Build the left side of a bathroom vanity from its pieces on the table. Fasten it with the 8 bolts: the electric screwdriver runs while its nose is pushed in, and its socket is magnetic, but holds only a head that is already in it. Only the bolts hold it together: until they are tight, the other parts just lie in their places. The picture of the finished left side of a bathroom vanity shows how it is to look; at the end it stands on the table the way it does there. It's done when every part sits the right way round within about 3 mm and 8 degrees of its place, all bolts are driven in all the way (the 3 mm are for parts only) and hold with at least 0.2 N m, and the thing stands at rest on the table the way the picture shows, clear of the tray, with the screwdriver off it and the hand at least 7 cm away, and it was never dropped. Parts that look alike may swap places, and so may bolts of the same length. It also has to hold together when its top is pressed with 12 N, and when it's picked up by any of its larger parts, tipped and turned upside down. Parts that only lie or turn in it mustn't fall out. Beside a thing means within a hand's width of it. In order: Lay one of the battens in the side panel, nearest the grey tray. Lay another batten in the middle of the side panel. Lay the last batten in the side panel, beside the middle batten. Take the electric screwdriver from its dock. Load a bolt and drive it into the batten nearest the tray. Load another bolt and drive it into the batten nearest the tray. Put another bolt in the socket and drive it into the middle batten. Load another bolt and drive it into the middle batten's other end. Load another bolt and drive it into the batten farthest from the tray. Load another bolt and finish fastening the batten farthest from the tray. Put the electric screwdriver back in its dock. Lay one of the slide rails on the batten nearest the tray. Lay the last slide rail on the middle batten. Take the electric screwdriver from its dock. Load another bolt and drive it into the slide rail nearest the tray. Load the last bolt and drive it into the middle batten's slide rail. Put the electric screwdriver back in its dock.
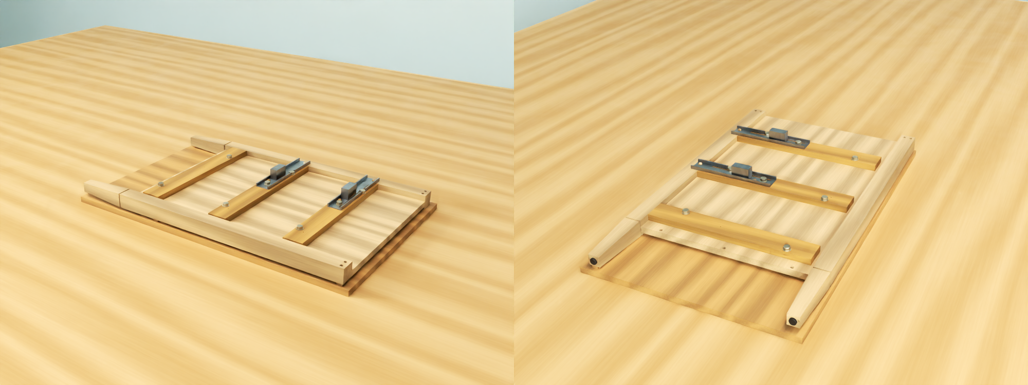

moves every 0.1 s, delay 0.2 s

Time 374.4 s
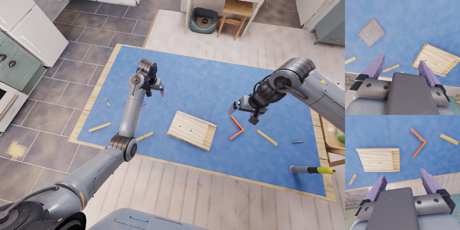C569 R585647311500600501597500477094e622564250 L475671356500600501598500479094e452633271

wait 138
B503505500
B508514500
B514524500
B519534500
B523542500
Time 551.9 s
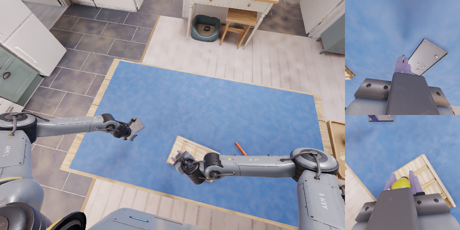C568 R505687262465587535570500571036e606602248 L437716296512599509420504560002e378593273

L523498485498470492500
R501504500 L523498486499470492500
L522498485498470492500e501510494
L523498485497470491500
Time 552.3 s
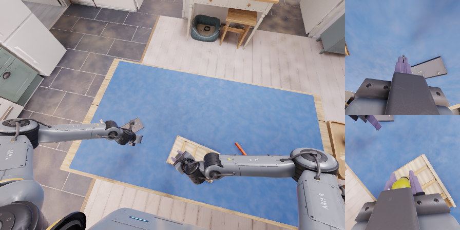C568 R505687262465587535570500571036e606602248 L448715290517598514403514518002e377598269

L523498485497470491500
L522498483497470491500
R501504499 L522498484497471490500
L524498486497471489500
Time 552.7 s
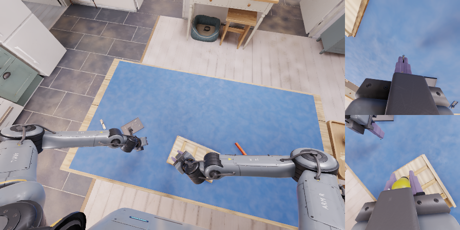C568 R505687262465587535570500571036e606602247 L458714283522596519408527472002e378603266

L525498486496471489500e506515492
L524498485495471489500
L522498486495472489500
R500504500 L521499485495472488500
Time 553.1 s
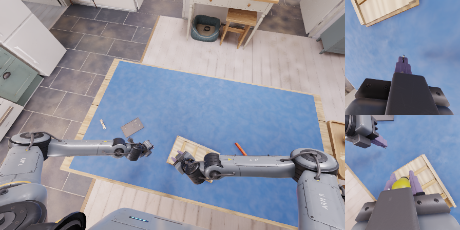C568 R505687262465587535570500571036e606602247 L468713277527593525435537433002e380610262

L522498485495472488500
L523497484494472488500
R501503499 L523497485494472487500
L522498485494473486500e511517485
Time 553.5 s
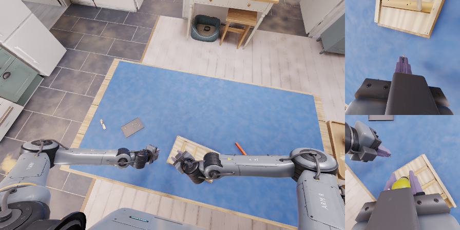C568 R505687262465587535570500571036e606602248 L478712271531590530477538410002e382617256

L522498485493473486500
R501504500 L523498485493473486500
L523498485493474486500
L523497485492474485500
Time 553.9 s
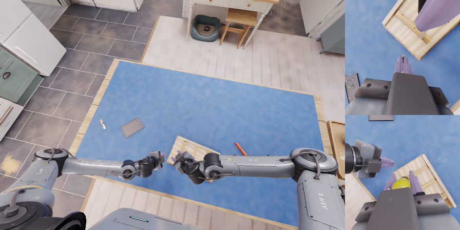C568 R505687262465587535570500571036e606602247 L488711264536586535524528407002e387625248

L520500487493476486500
L516506489494481489500e515514483
L509513493496488493500
L504520497498494496500
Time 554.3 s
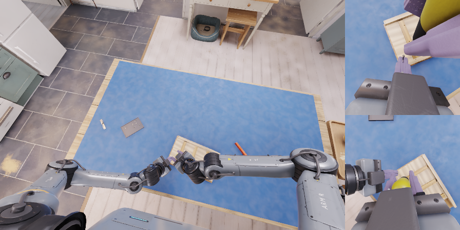C568 R505688262465587535570500571036e606602247 L498711258539583540563508422002e394634238

L501520499
L501516500
L501511500500500500500
L501506500
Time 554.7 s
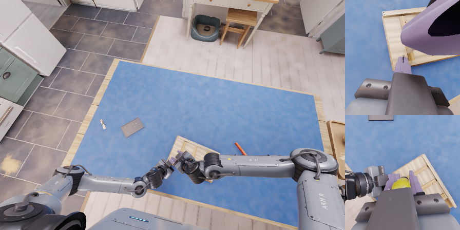C568 R505687262465587535570500571036e606602247 L500718256540581542572500431002e398637234

R501504500
L500501500
hold
hold
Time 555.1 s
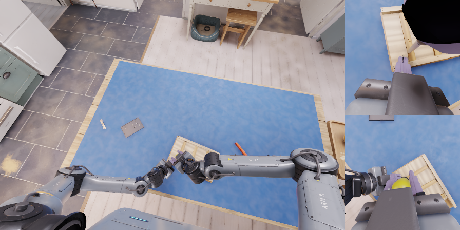C568 R505688262465587535570500571036e606602247 L501721256540581542572500431002e399637234

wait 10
R501501499
R501497500
R501493500
R501489500e501493504
R502482502 L500500500
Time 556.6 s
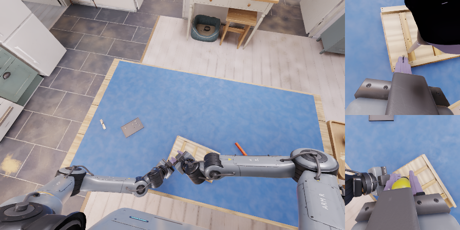C568 R505687262465587535570500571036e606602247 L501721256541581542572500431002e399638234

R501474506 L500496500
R502468513 L501490502501500499500
R502465523e498476516 L502484509504500496500e496497506
R501464531 L505480517509500492500
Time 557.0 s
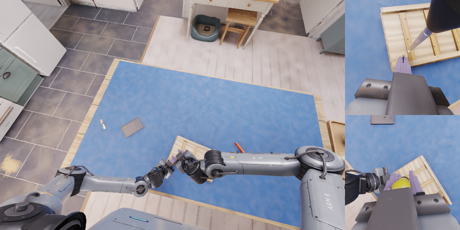C568 R506679263465587535570500571036e607598249 L501720256540581542572500431002e399637234

R501462535500500500500 L509480526514500486500
R501463534e498469513 L511482530518500482500
R501465534 L512482534521500479500e507503501
R501469531 L512481536522500479500
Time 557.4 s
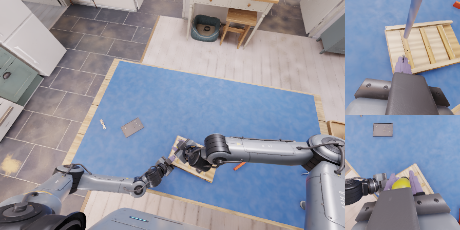C568 R506664275464587535570500571036e606587256 L503712263550570552572500431002e397636236

R501477522500500501500 L512480536522500479500
R501484514e501487502 L510479533520500480500
R501493506 L507480526516500484500
L504481518511500489500
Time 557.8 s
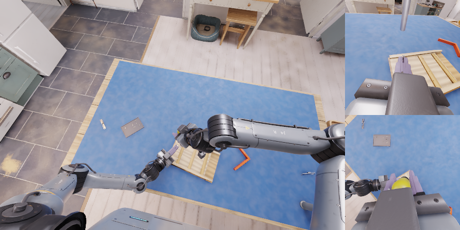C568 R506650288464586535570501571036e605577259 L508704279566531568572500431002e402638236

L502485509506500494500
L501491503
L501496500
hold
